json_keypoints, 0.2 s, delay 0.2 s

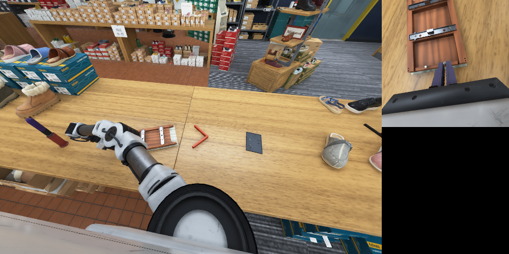R 592 482 47, 25 -60 -76, -92 -40 2, 6. Base. Head 9 50. Camera 246 12 696, 64 10 -77, 16 -99 0
{"arm": {"points": [562.4, 553.9, 138.1, 603.8, 486.8, 46.7, 579.9, 476.4, 47.2]}, "base": [0.0, 0.0, 0.000], "head": [0.156, 0.871]}

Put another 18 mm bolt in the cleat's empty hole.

{"arm": {"points": [563.8, 552.6, 138.6, 602.3, 484.8, 46.8, 583.8, 476.7, 47.2]}, "base": [0.0, 0.2, 0.000]}
